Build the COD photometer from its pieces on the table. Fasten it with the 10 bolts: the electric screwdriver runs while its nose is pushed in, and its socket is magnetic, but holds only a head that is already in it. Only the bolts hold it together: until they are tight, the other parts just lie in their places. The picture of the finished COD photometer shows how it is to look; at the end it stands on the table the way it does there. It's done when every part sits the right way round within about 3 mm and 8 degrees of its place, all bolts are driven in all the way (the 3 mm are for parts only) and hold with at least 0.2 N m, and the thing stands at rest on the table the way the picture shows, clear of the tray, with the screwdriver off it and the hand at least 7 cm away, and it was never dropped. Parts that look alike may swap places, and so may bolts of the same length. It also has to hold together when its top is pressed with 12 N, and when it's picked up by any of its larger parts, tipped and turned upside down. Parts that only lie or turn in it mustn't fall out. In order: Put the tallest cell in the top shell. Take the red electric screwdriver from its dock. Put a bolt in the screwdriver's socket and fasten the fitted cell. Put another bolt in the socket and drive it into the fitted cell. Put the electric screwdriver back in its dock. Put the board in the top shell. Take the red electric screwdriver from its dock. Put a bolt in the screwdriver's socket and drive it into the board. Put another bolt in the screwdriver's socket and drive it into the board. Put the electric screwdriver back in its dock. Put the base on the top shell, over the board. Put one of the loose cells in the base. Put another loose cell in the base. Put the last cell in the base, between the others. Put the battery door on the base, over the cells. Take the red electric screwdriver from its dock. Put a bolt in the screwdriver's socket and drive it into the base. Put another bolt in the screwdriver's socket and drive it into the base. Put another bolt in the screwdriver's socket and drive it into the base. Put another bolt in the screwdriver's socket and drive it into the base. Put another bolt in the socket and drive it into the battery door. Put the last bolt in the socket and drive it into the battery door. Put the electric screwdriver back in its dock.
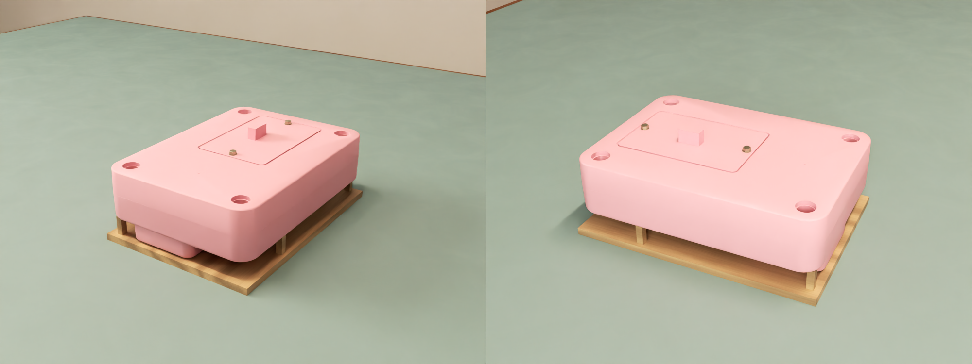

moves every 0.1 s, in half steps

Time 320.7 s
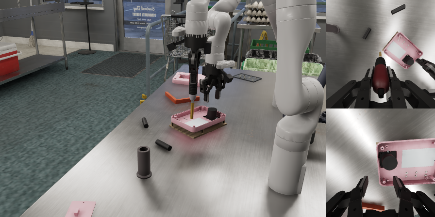C524 R552625566500600499419500442057e593485596 L527588515500600500521500598029e578475466

R510494606498526499485e530484542
R511496607498528499500
R511496607500530500490
R514498607500530500500
R516498608500528500496
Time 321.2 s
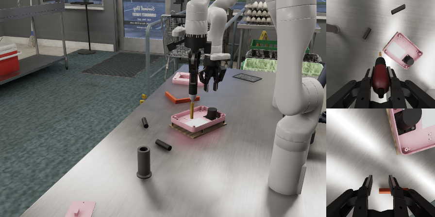C524 R554624594500600499407499464038e601481607 L527588515500600500521500598029e578475466

R519498608501528498500
R520498606501530498496
R524500604500530500500
R525500605500530500495
R528500602500530500500
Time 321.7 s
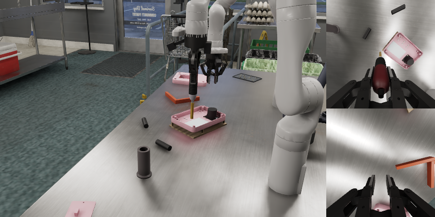C524 R560624622500600499400500490027e607480618 L527588515500600500521500598029e578475466

R534504602501530498496
R539504601501530498500
R542504598500530500495
R545504598502530501500
R549508596503530500496
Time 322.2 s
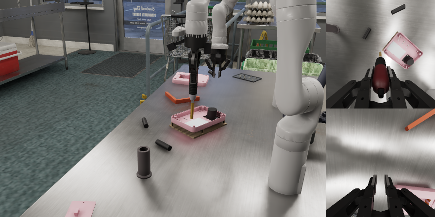C524 R570625648500600499402500517019e612481628 L527588515500600500521500598029e578475466

R553508594501530498500
R558506591500530500495e512506533
R560508587500530500500
R562510586500530500500
R564512583501528498500
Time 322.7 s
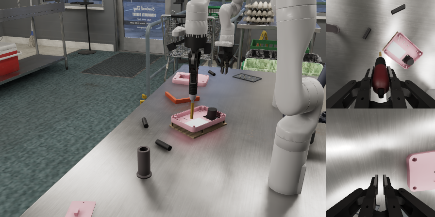C524 R585627672500600499410500544011e615483637 L527588515500600500521500598029e578475466

R567512582501528498500
R570512579500530500500
R572512579500530500500
R574514578500528500500
R572514576500528500500
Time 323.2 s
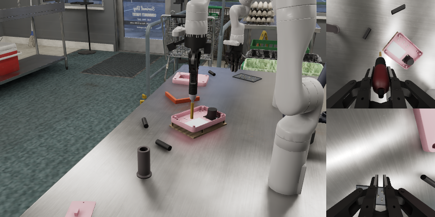C524 R602630691500600499423501564011e621487650 L527588515500600500521500598029e578475466

R576516574501528498500
R575516573503528500500
R571516565502526501500
R563514559500522500500
R546512542500516500500
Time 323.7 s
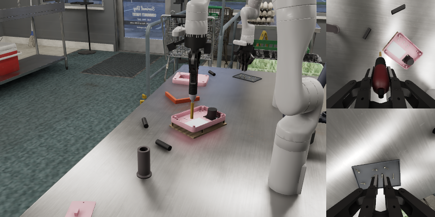C524 R621634710499600499441500581011e628493662 L527588515500600500521500598029e578475466

R529508528501510498500
R513504513
hold
R500500500
hold
hold
